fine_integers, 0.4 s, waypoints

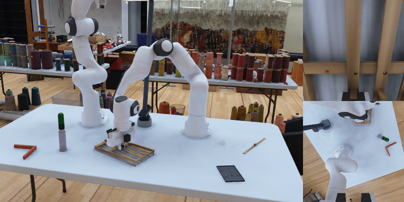R 237 -203 788, 0 0 -100, 91 -42 0, 20. L 445 -24 40, 0 0 -100, -91 42 0, 7. Camera 1976 465 808, -93 -20 -30, -21 98 2
23733,-20339,78800,-26422,-16987,84,1958,44521,-2443,3981,16869,-26493,-1,658

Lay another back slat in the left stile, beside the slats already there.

24065,-20443,78150,-26422,-16987,84,5558,44413,-2429,3677,16879,-26469,-14,2158
